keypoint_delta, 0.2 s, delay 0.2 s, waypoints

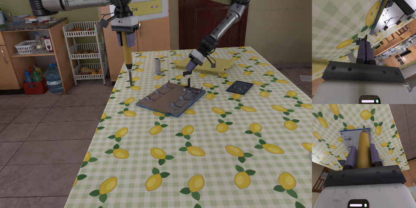R -131 248 1006, 0 100 0, -87 0 49, 31. L 158 495 1341, -64 75 -16, -50 -56 -66, 1. Base. Camera 571, -3 47 88, 100 6 0

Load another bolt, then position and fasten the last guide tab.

R499497500474501517529501485 L469494493519504467525500441 B499500500
